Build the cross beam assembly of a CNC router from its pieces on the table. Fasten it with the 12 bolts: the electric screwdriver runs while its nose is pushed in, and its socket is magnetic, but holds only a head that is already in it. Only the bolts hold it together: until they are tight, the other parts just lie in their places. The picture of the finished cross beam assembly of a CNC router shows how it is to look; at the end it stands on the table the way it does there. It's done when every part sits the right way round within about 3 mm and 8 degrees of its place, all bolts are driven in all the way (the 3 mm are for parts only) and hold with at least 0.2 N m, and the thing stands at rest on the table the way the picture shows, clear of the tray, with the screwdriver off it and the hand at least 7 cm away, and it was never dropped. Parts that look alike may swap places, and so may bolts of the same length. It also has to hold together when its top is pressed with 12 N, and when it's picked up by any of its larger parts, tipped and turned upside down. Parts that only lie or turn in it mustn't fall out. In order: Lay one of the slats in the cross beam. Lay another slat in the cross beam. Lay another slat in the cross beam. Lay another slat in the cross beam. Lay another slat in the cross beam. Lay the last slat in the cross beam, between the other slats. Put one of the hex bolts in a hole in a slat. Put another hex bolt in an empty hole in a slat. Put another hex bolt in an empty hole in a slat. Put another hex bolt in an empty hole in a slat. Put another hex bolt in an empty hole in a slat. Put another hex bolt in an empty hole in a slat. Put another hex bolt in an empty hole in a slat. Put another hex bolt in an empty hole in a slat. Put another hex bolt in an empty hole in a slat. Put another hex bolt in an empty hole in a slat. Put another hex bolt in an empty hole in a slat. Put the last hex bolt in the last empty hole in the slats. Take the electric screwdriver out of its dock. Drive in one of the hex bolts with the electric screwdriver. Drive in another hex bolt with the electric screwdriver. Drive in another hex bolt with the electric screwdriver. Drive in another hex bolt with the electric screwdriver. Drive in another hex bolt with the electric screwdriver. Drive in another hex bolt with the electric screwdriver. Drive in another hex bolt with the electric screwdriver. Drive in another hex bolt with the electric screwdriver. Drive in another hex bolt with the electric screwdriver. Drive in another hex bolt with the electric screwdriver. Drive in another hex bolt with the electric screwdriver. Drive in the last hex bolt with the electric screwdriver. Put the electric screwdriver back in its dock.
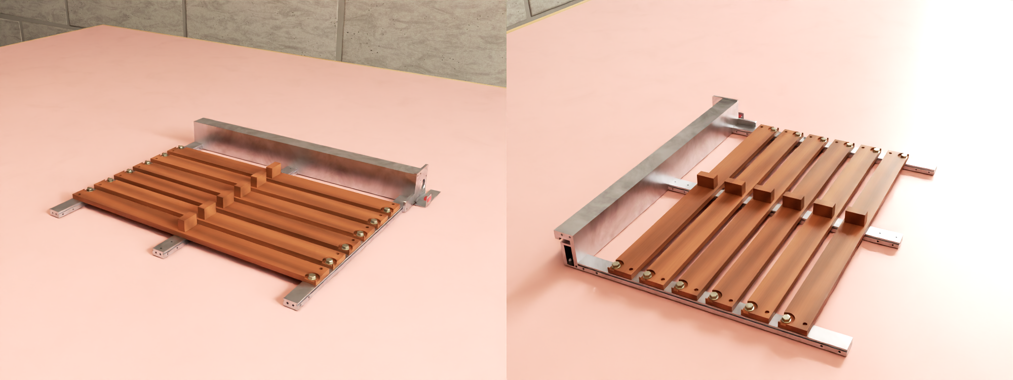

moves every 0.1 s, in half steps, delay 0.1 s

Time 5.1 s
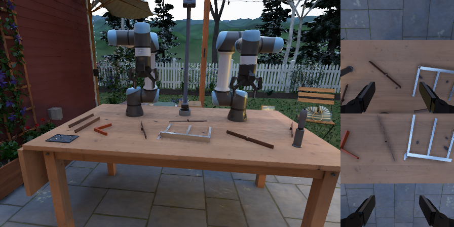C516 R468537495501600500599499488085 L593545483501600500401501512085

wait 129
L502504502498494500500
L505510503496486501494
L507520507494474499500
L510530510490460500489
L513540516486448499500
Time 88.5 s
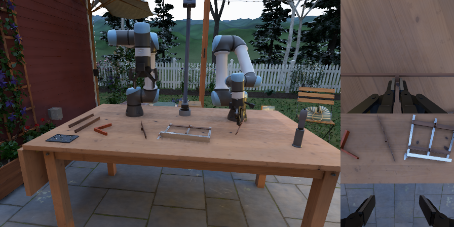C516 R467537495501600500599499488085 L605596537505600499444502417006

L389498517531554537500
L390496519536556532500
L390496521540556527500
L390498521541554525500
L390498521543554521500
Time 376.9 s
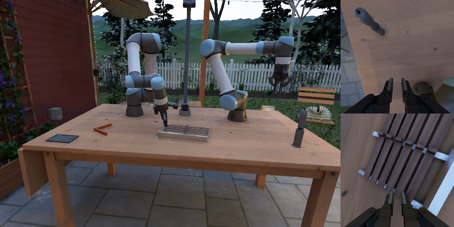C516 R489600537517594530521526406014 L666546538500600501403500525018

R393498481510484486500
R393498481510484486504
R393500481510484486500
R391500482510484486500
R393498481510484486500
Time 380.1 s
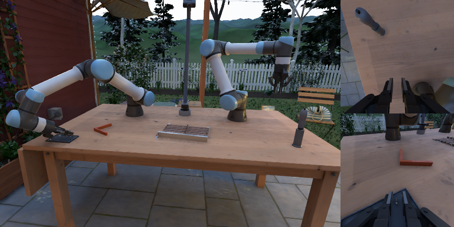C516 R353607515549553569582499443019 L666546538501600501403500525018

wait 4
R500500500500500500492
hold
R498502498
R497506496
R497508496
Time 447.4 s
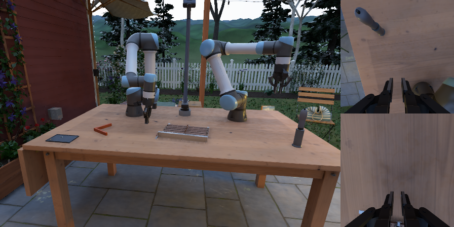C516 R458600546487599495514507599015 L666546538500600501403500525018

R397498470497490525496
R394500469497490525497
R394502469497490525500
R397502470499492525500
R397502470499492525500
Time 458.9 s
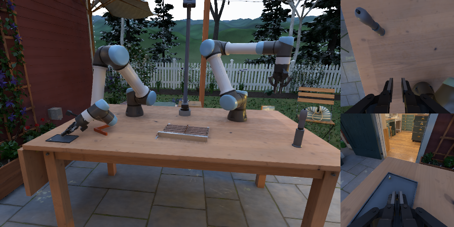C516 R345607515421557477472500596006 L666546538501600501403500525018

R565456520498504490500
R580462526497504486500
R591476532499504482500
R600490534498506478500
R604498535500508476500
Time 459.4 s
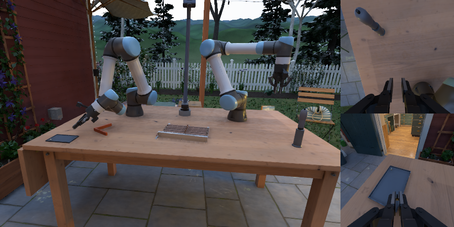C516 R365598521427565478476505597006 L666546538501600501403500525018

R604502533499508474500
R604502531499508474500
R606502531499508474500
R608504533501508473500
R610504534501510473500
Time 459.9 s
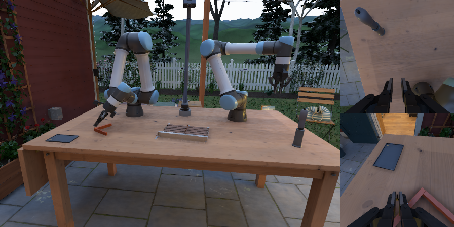C516 R394598530442579481484512598006 L666546538501600501403500525018

R610502534501510475500
R608500535501508475500
R609500537501510473500
R607502537501510473500
R606500535501510475500
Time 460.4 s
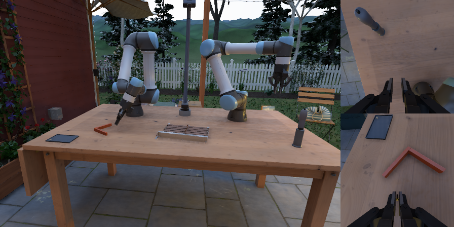C516 R423599540459590486496514599006 L666546538501600501403500525018

R604496533503510475500
R604496533503510473500
R606500533503510473500
R606504533503510475500
R610504532505510475500
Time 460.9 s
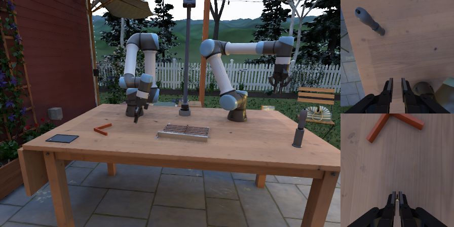C516 R451599550478597490508512599006 L666546538501600501403500525018

R610500532505510475500
R608500533505510475500
R608502533505510475500
R606506533506510477500
R595514531506510479500
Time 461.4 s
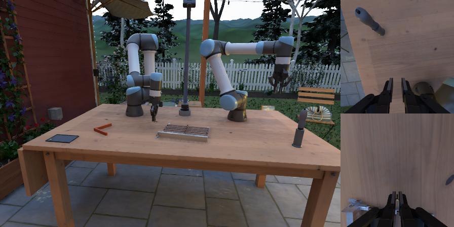C516 R480599559497600495519505598006 L666546538501600501403500525018

R578522526505508481500
R558528518
R538528509500502492500
R517522503501502494500
R506514501
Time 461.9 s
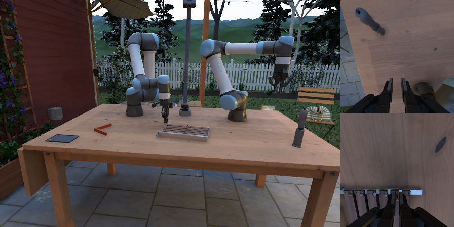C516 R496605564507600498524501597006 L666546538501600501403500525018

hold
R500502500
hold
hold
hold
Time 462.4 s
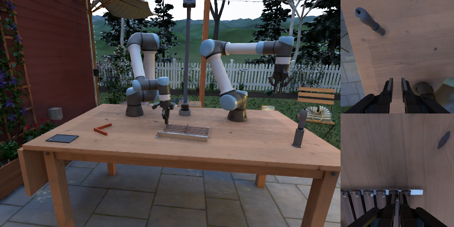C516 R496606564508600498525500597006 L666546538501600501403500525018

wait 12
R500500500502500500500
R500502498504500499500
R498504498504502499500
R498504498
R498504500
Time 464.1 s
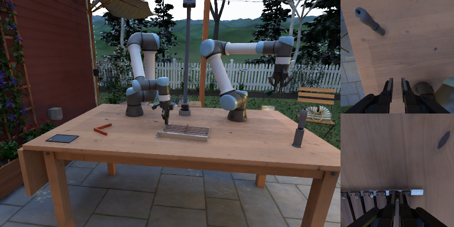C516 R496607564509600500526498597006 L666546538501600501403500525018

R500504500
R500504498
hold
R498504500
R498504500
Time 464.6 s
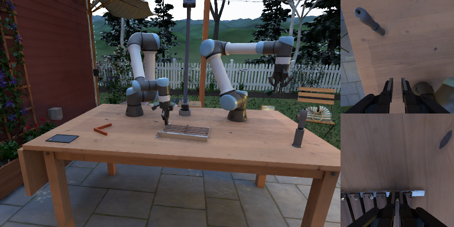C516 R496608564509600500526498597006 L666546538501600501403500525018

R498504500
hold
hold
hold
hold
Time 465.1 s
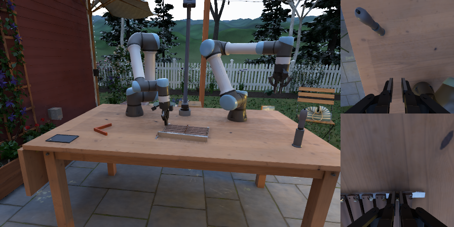C516 R496608564509600500526498597006 L666546538501600501403500525018

hold
R500500500500500500505
hold
hold
hold
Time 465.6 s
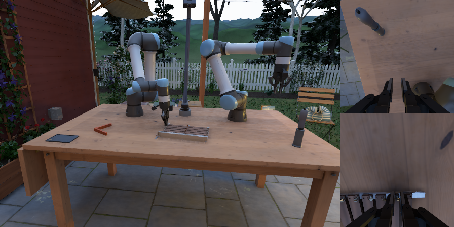C516 R496608564509600500526498597011 L666546538501600501403500525018

hold
hold
hold
hold
hold
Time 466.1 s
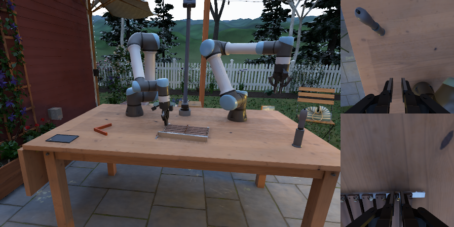C516 R496608564509600500526498597011 L666546538501600501403500525018

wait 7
R498492498
R491484496500498500500
R478476490498498502500
R461470485499498504504
R437468477498496509500
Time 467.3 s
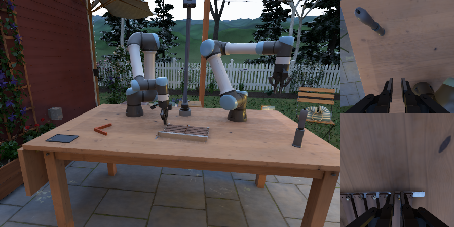C516 R492605562508600499525499597011 L666546538501600501403500525018

R420474472496492513500
R406484467497490517500
R400492464495490519500
R398498464495490519500
R396502465496490521500
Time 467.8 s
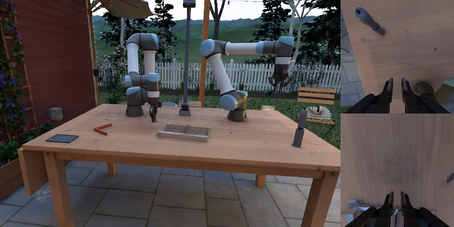C516 R469600554496600496517505598015 L666546538500600501403500525018

R398502464496490521503
R397500462494490521500
R397500462494490521500
R397502462496490523497
R397502462498490523500
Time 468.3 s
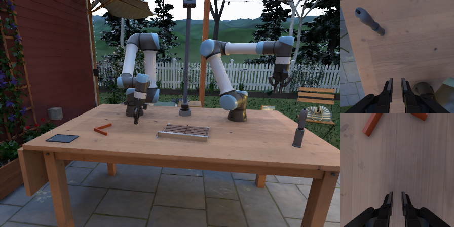C516 R444600545481598491507510599018 L666546538500600501403500525018

R398502464498490523500
R396500465496490523500
R398500466496490521500
R400500466498490521500
R400500466498490523500
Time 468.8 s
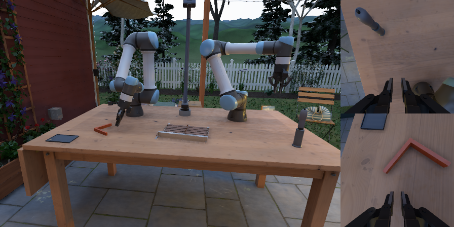C516 R413600534464592486494513599015 L666546538501600501403500525018

R398498464498490523505
R396498465498490523503
R393500463498490523500
R395502461498492523500
R393502461498492523500
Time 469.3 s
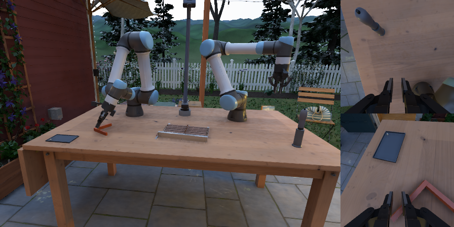C516 R385600525448584481483511598018 L666546538500600501403500525018

R393504463498490523500
R393502463500492524504
R397500462500492524500
R397500462500492522496
R400502464500492522500
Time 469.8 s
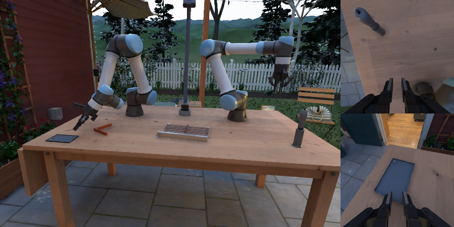C516 R357600515435572478474506596022 L666546538500600501403500525018

R402510463500492520500
R409520468499494518500
R428526475499496514500
R447530479500496510500
R469524487499498506500
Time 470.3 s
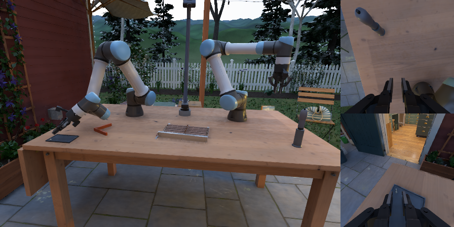C516 R334604507426562475468501595019 L666546538500600501403500525018

R484520493
R493510495
hold
hold
R502502500
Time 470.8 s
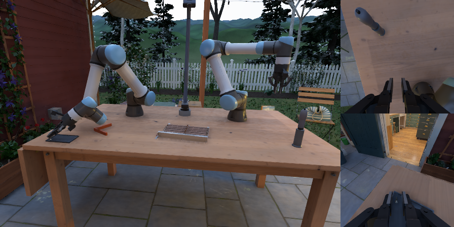C516 R330607505425561474468501595019 L666546538501600501403500525018

hold
hold
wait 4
R500500500500500502492
R500502500500498502500
R502504500500496500500
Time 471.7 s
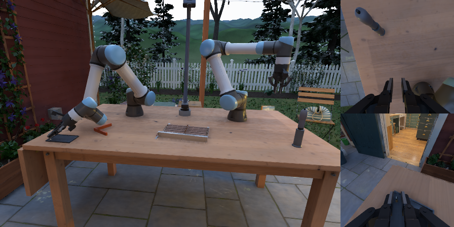C516 R331607505425560474468500595010 L666546538501600501403500525018

R502506500
R502506500500496500500
R500510500
R498510500500498500500
R498510498
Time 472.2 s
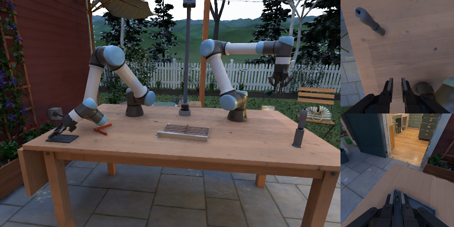C516 R331609505426561472465500594011 L666546538501600501403500525018

hold
R500504500
hold
hold
R500502498500500500489
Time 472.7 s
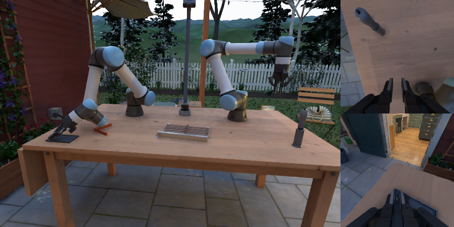C516 R331610505426560472464500593011 L666546538501600501403500525018

hold
hold
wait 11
R500500502
R502492502
R509482502
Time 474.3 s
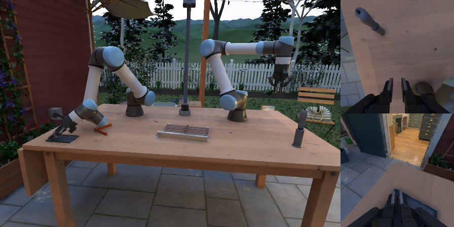C516 R331610505426560472464500593006 L666546538501600501403500525018

R521466506500500498500
R537456513499502496500
R559456522500502492500
R577462528500504488500
R588474534499506486500
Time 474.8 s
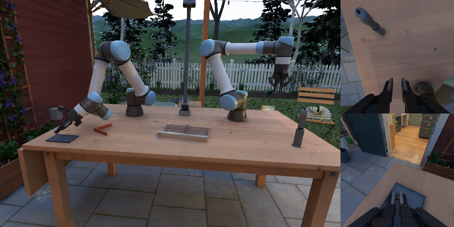C516 R344600510428564472466503594006 L666546538501600501403500525018

R593486540499506482500
R595494541498508480500
R601498538500508480500
R601502538502508477500
R601500540500508478500
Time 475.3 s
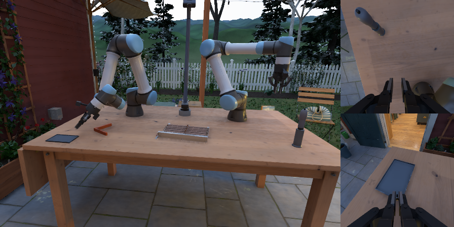C516 R367598519437573475472509596006 L666546538501600501403500525018

R599502540500508478500
R599502540502510477500
R601500538502510477500
R603498538502508479500
R603500540502508479500
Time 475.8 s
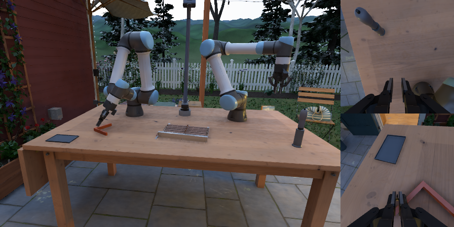C516 R397598531451585479483514598006 L666546538501600501403500525018

R601500542502510477500
R601500540502510477500
R603498540502510479500
R603500540504510479500
R601504540504510477500
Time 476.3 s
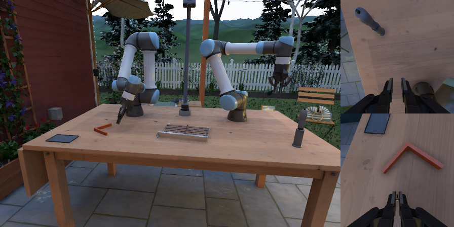C516 R425598542465592484495515599006 L666546538501600501403500525018

R601504538504510477500
R601502538504510479500
R601502538504510479500
R601502538504510479500
R598502537504510479500
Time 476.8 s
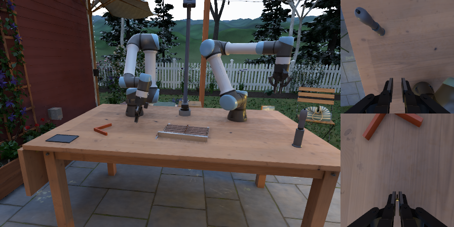C516 R452599553481598489507512599006 L666546538501600501403500525018

R600498536504512479500
R603496538506512479500
R603496540506510479500
R603502540506510479500
R601506538507510480500
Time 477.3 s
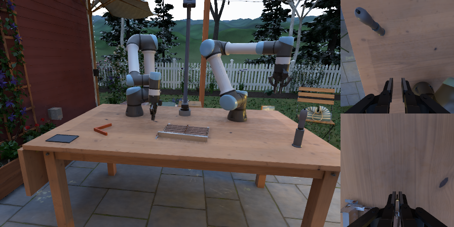C516 R479598564498600494518506598006 L666546538501600501403500525018

R590514534507508482500
R579522530505508485500
R559528522502506489500
R541530513500502492500
R521526506
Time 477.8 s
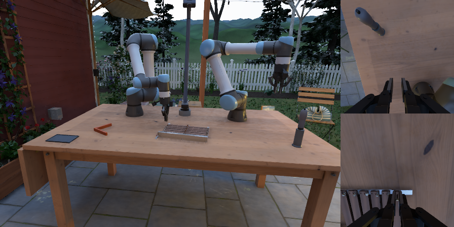C516 R497604571507600498524501597006 L666546538501600501403500525018

R507518503
hold
hold
hold
hold
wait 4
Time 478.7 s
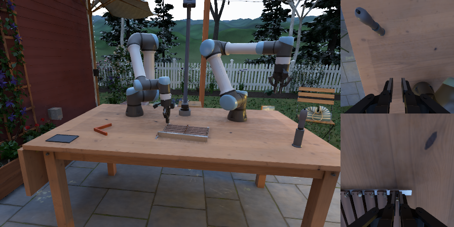C516 R498606571508600498524500597006 L666546538501600501403500525018

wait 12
R500502500502500500500
R500504500
R500504500502502500500
R500504500
R500504500
hold
